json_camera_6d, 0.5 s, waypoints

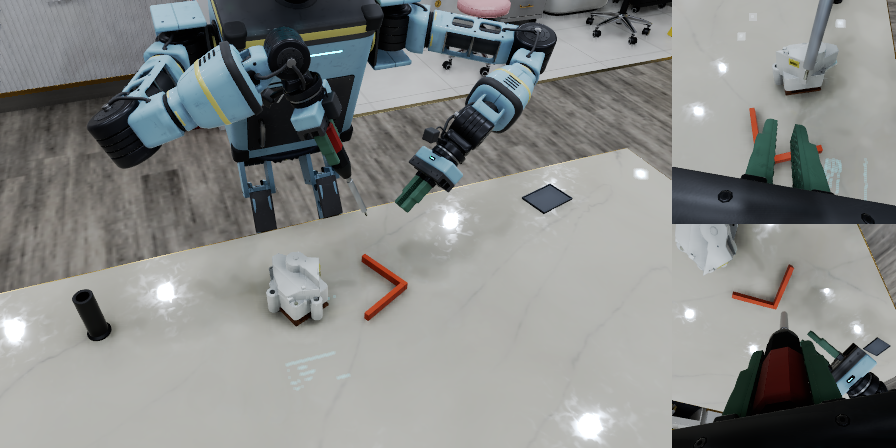R -3 -137 994, 38 68 63, 17 -72 68, 33. L 144 -44 1109, -66 75 7, -40 -43 81, 15. Camera 910, 0 -75 -67
{"right": {"position": [-0.003, -0.137, 0.994], "rotation": [-0.911, 0.147, 0.385, 0.171, -0.716, 0.677], "gripper": 0.033}, "left": {"position": [0.144, -0.044, 1.109], "rotation": [-0.636, -0.504, -0.585, -0.402, -0.430, 0.808], "gripper": 0.015}}

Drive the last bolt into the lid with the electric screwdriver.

{"right": {"position": [-0.075, -0.089, 1.008], "rotation": [-0.982, -0.109, 0.153, 0.187, -0.657, 0.731], "gripper": 0.020}, "left": {"position": [0.257, -0.089, 1.116], "rotation": [-0.818, -0.246, -0.520, -0.352, -0.500, 0.791], "gripper": 0.015}}
